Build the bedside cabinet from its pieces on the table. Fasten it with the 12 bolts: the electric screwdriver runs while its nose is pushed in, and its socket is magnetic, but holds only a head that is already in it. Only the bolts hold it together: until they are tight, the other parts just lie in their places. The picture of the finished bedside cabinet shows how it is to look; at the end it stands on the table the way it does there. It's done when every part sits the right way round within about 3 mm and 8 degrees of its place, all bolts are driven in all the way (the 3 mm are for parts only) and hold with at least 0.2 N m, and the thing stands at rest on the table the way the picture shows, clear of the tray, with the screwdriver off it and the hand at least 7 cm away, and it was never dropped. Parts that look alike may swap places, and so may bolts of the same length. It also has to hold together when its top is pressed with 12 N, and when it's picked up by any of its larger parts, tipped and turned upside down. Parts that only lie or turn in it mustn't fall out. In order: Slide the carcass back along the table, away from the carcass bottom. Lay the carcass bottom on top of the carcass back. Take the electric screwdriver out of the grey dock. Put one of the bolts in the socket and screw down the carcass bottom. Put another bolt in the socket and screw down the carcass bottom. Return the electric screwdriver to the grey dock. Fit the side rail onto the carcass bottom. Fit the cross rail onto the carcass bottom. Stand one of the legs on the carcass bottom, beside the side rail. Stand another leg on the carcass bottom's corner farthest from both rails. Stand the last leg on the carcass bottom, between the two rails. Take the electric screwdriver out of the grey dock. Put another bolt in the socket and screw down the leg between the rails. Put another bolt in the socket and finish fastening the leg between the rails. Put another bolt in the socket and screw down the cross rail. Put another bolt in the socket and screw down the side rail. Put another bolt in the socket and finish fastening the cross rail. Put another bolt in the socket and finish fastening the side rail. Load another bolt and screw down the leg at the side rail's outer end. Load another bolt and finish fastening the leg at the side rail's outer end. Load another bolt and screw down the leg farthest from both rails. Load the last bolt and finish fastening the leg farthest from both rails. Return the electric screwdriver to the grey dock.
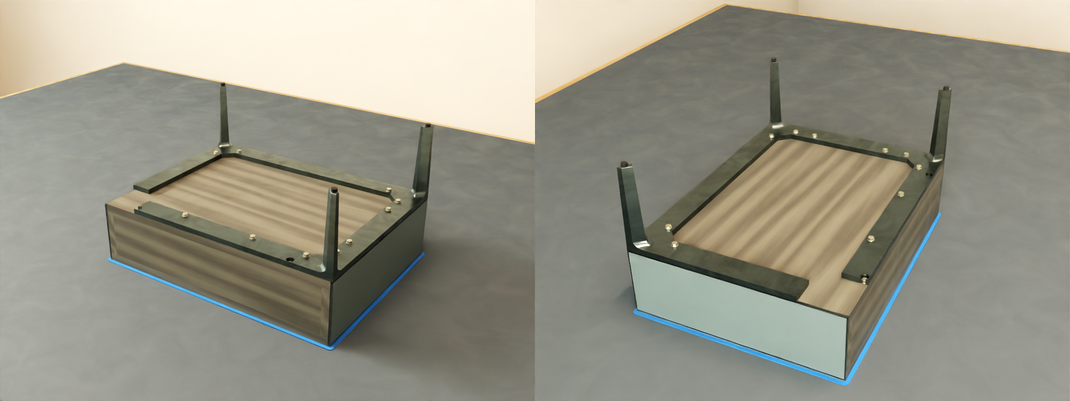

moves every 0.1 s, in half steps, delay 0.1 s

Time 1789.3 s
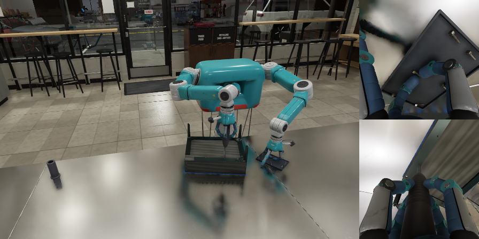C527 R551644491502600501533499594025t500481622i519500622m500520622r481500622e496601538 L622697515500600500561500420007t500510611i596500608m500490611r404500609e670614561

Rt501525485i465503475m503464474r532504478 Lm500497503
Rt501525485i465503475m503464474r532504478 Lt500502503
Rt501525484i466503475m503464473r532504478
Rt501525484i466503475m503464473r532504478
Ri465503475m503464473r532504478 Lt500503502
Rt501525485i465503475m503464474r532504478 Lm500496502
Rt501525485i466503475m503464474r532504478
Ri466503475m503464473r532504478
Rt501525484i465503475m503464473r532504478 L499504502
Ri465503475m503464474r532504478 Lt500501502m500499502
Rt501525485i465503475m503464474r532504478 L499506502t500496501m500504501
Ri466503475m503464473r532504478
Rt501525485i466503475m503464473r532504478 Lt500495500m500505500
Ri465503475m503464474r532504478 Lt500496501m500504501
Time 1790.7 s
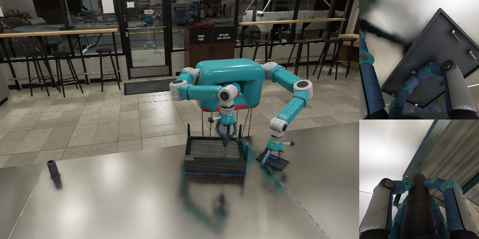C527 R551644491502600501533499594025t500481622i519500622m500520622r481500622e496601538 L622697515500600500561500420000t500506610i596500608m500493610r404500609e670615561

Ri465503475m503464474r532504478 Lt500500499m500501500
Rt501525484i465503475m503464473r532504478 Lt500498498i498500502m500504497r502500502
Rt501525484i466503475m503464473r532504478 L502504501i496500503r504500504
Ri466503475m503464473r532504478 L503498499i495500504r505500504
